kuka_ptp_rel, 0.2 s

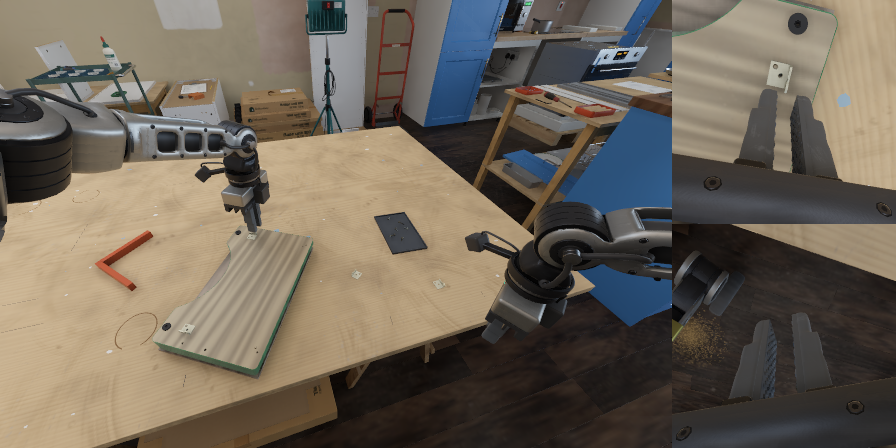R joints 101 61 -120 124 -94 70 11, 341 -238 85, -4 2 -100, 78 -63 -4, 14. L joints 96 24 -124 56 -67 70 106, 572 233 81, -3 3 -100, 98 -18 -4, 12. Torso joints 378. Base. Head 4 42. Camera 124 6 498, 74 5 -67, 7 -100 0

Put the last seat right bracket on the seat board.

L: PTP_REL {A1 0.04, A2 0.01, A3 0.04, A4 -0.04, A5 -0.05, A6 -0.02, A7 -0.04}
L: GRIP(16.5)
